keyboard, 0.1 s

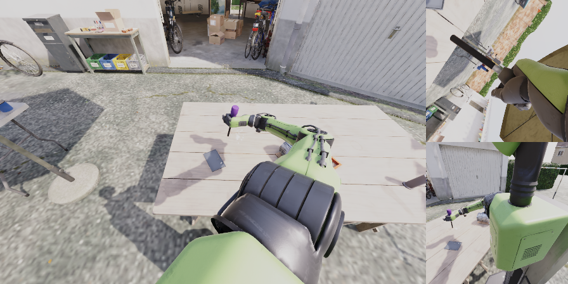R 75 518 634, -55 5 83, -83 9 -56, 0, tips 22 60 120, 15 63 125, 6 39 72, -9 34 65. Base. Head -48 50. Camera 792, 0 77 64, 100 0 0

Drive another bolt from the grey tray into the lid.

> a6 f18 s10 e1
